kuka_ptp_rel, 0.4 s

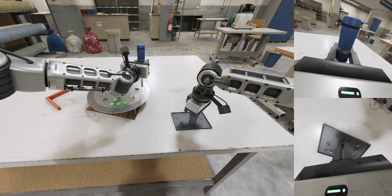R joints 82 51 -87 105 -95 89 -163, 437 -221 15, 0 0 -100, -60 80 0, 8. L joints 99 15 -116 84 -10 -48 -59, 667 -25 186, 93 -36 -1, -36 -93 1, 34. Torso joints 264. Base. Head -4 38. Camera 126 -6 389, 78 -6 -62, -7 -100 0

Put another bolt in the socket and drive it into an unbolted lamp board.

R: GRIP(9.1)
L: PTP_REL {A1 -0.28, A2 -0.31, A3 0.05, A4 -0.64, A5 -0.17, A6 0.23, A7 0.10}
L: GRIP(0.0)
